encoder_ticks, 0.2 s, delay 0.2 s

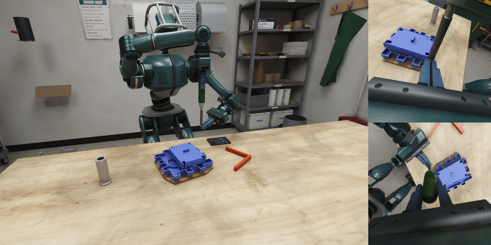R joints 115 11 -93 77 -67 97 -3, 461 1 326, 0 0 -100, 95 -32 0, 30. L joints 35 33 -43 100 95 -57 129, 459 14 125, 8 -90 -43, -100 -9 2, 3. Torso joints 348. Base. Camera 1174 -435 466, -84 41 -35, 44 90 -2
3352,2169,991,2930,1290,3148,2009,30,2448,2429,1564,3191,3132,1397,3520,3,348,0,0,2048

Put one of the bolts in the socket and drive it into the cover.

3352,2170,990,2932,1288,3147,2010,0,2380,2403,1618,3156,3227,1421,3388,0,348,0,0,2048
